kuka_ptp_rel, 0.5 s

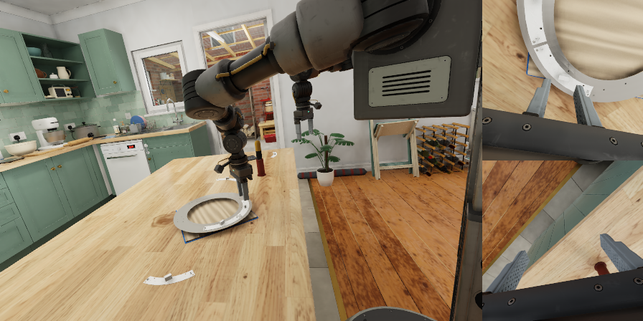R joints 88 45 -95 101 -84 -3 145, 510 -334 205, 0 0 -100, 0 100 0, 110. L joints 78 12 -107 76 -67 -7 38, 545 118 73, 2 -1 -100, 90 -44 2, 36. Torso joints 808. Base. Camera -26 692 440, 67 -69 -28, -74 -66 -15

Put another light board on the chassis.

R: PTP_REL {A1 0.03, A2 -0.08, A3 0.01, A4 0.06, A5 -0.06, A6 -0.01, A7 0.15}
L: PTP_REL {A1 -0.22, A2 1.37, A3 0.50, A4 0.69, A5 -0.19, A6 -0.46, A7 1.71}
